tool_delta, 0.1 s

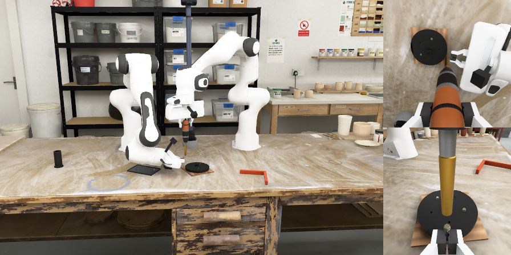R -53 551 1552, 91 25 34, 35 0 -94, 2. L -32 366 1561, 0 100 0, -89 0 -46, 32. Camera 618, 0 24 97, 100 0 0

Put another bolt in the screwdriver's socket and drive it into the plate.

R500500500500500500498 L499508501500500500468
